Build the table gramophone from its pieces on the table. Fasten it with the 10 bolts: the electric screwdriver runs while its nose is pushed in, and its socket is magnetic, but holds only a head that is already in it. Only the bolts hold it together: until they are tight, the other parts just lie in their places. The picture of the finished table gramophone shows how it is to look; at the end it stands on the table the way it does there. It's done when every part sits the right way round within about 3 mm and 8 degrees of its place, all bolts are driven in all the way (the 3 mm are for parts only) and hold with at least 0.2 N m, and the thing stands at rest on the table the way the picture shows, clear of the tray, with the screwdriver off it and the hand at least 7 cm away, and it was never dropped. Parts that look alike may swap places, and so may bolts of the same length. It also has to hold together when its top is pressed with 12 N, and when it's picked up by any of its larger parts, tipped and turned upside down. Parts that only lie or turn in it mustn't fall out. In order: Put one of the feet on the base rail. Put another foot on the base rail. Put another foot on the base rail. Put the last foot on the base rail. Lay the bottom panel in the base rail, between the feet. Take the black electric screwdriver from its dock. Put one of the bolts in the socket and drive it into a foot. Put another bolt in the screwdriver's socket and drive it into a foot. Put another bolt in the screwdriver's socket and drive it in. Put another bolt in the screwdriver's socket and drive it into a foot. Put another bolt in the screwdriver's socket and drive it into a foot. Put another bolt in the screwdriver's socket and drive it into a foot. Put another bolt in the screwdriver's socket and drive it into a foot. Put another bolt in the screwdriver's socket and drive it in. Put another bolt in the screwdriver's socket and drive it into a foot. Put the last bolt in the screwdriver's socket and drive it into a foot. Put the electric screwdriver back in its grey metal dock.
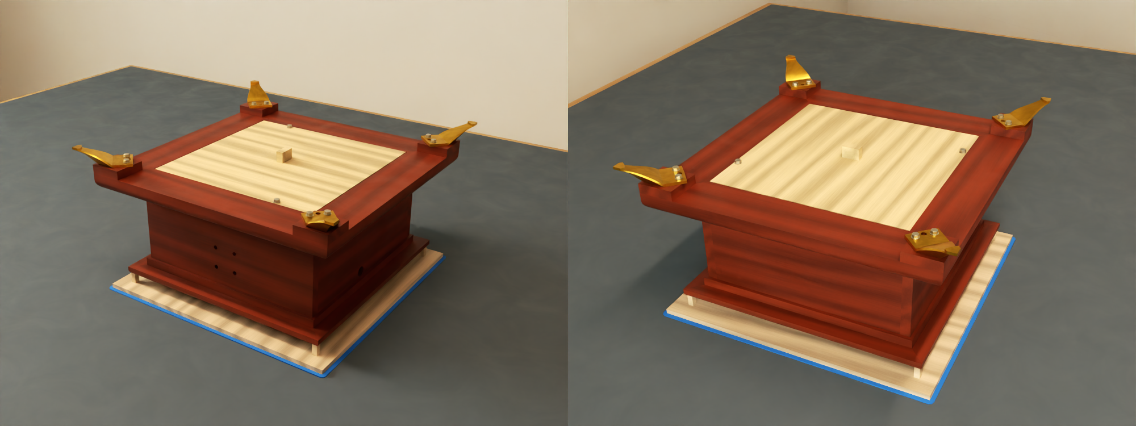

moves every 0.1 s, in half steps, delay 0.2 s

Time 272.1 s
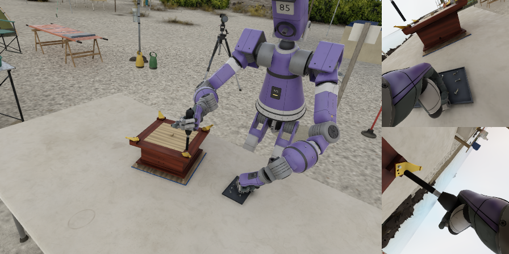C530 R497620460407507464537507407000t512550618i520532617m506541573r490538571e534624572 L579693456506599516596499474000t517461606i519448608m507457571r490460563e657628480

Lr500500499
hold
Le494514515
hold
hold
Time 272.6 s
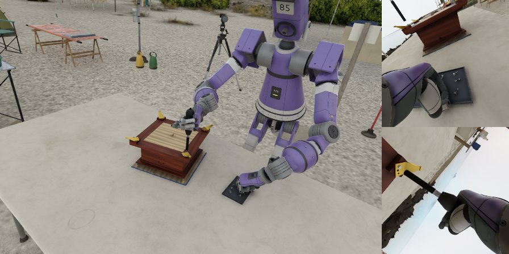C530 R497620460407507464537507407000t512550618i520532617m506541573r490538571e534624572 L579693456506599516596499474000t517461606i519448608m507456568r490459561e657628480

hold
hold
hold
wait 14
R500492500 L500490500
